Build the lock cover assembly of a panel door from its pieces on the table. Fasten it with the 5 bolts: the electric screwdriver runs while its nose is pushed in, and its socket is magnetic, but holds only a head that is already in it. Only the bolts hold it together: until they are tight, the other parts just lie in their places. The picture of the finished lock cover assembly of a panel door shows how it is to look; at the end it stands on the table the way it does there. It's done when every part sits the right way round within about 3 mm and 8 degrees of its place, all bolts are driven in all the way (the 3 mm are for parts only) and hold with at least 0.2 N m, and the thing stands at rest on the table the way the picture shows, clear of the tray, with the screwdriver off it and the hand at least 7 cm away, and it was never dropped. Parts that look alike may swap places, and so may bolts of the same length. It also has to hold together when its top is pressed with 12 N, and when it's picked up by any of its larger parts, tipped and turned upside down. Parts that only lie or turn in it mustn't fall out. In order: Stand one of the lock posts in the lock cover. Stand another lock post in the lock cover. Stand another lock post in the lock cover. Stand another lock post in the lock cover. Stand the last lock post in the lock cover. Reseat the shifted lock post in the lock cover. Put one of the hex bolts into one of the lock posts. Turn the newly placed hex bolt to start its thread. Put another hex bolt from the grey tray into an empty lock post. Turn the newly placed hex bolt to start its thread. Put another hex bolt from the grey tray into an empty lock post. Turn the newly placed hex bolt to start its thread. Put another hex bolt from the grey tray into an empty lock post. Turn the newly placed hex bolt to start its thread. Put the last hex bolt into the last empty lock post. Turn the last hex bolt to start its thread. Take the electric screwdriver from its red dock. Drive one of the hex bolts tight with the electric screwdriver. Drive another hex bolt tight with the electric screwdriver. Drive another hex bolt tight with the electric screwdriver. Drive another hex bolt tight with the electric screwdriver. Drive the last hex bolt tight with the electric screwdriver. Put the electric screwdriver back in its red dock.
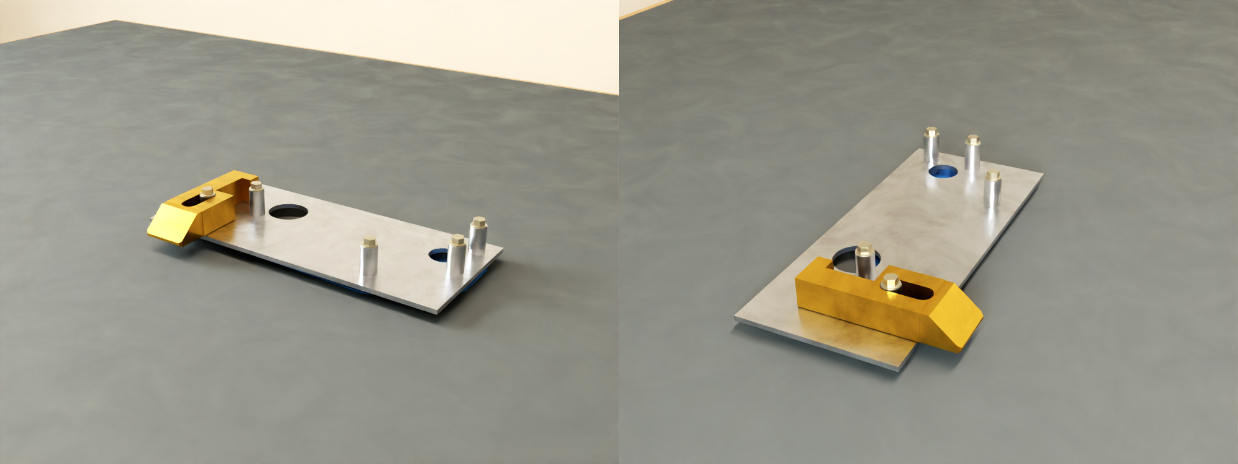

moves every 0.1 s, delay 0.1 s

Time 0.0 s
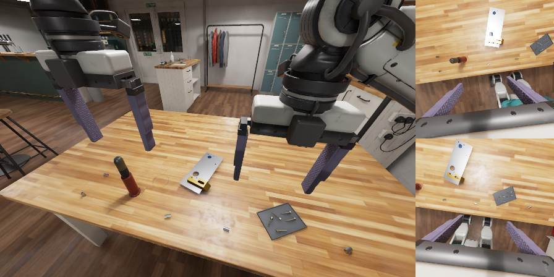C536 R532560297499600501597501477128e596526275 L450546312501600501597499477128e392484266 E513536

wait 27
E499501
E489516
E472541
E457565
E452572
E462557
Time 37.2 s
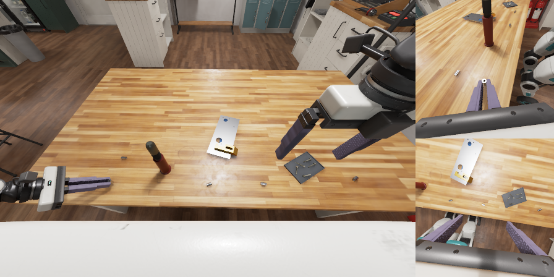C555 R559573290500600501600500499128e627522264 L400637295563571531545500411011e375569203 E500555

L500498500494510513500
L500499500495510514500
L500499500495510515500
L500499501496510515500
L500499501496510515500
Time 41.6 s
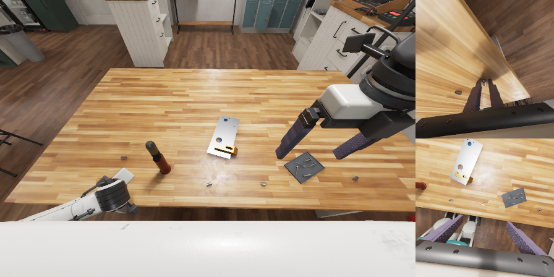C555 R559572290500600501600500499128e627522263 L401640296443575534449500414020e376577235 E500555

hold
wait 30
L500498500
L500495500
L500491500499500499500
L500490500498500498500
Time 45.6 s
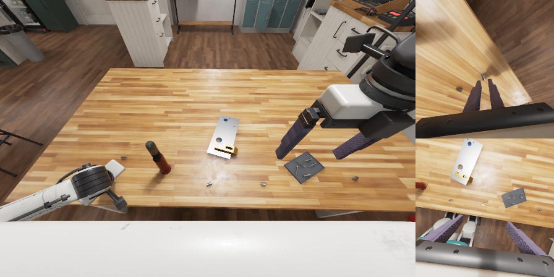C555 R559572290500600501600500499128e627522263 L401634296455586526449499414020e371569235 E500555

L500499500491500484500
L500499500491500484500
L501500500491499484500
L501500500491499484500
L500500500491500484500
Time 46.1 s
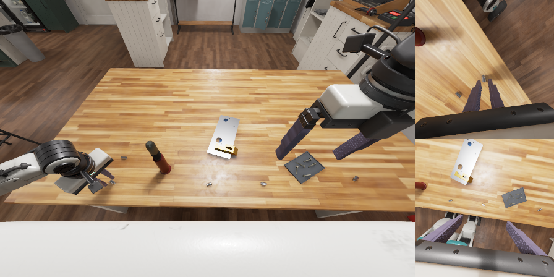C555 R559572290500600501600500499128e627522263 L401634296483598509450499414020e364553234 E500555

L500500500491500484500
L501500500491499484500
L501500500491499485500
L500500500491500485500
L500500500491500484500
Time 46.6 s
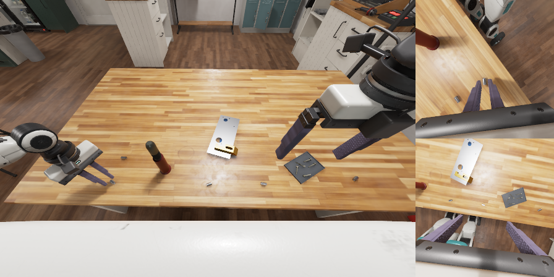C555 R559572290499600501600501499128e627522263 L401634296512599491450499413020e363548234 E500555

L501501500491499484500
L501501500491500485500
L500501500491500485500
L500501500491499485500
L500501500492500485500
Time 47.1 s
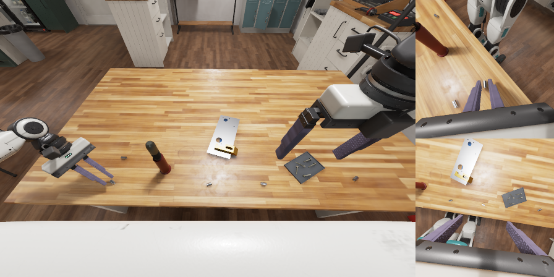C555 R559572290499600501600501499128e627522263 L401635296542587475450499413020e366557238 E500555

L500501500493500488500
L500502500494500491500
L500502500496500494500
L501502500498500496500
hold
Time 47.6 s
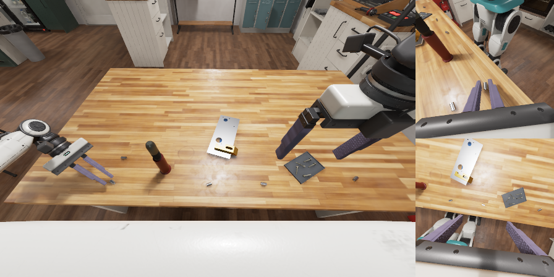C555 R559572290500600501600500499128e627522263 L401635296558574466450499413020e371566245 E500555

hold
hold
hold
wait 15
L500502501
L500506501
